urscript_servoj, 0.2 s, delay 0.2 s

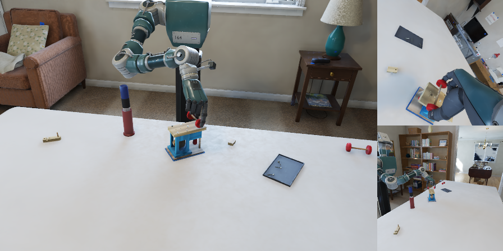R joints 62 7 -63 86 34 -79 28, 597 137 134, 8 -10 -99, 82 57 1, 52, tips 15 1 125, 15 92 126, 6 44 64, -10 42 57, -22 42 52. Torso joints 649. Base. Camera 1533 253 662, -85 -13 -51, -16 99 1
servoj([1.0886, 0.1258, -1.1081, 1.4983, 0.5992, -1.3784, 0.4969])
rq_move(117)
set_thumb([0.015, 0.001, 0.125])
set_index([0.015, 0.092, 0.126])
set_middle([0.006, 0.044, 0.064])
set_ring([-0.010, 0.042, 0.057])
set_little([-0.022, 0.042, 0.052])
set_torso([0.649])
set_base([0.000, 0.000, 0.0000])

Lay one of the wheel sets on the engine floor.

servoj([1.0870, 0.1225, -1.1109, 1.4823, 0.6047, -1.3779, 0.4882])
rq_move(156)
set_thumb([0.016, 0.007, 0.125])
set_index([0.016, 0.086, 0.126])
set_ring([-0.011, 0.042, 0.057])
set_little([-0.021, 0.041, 0.052])
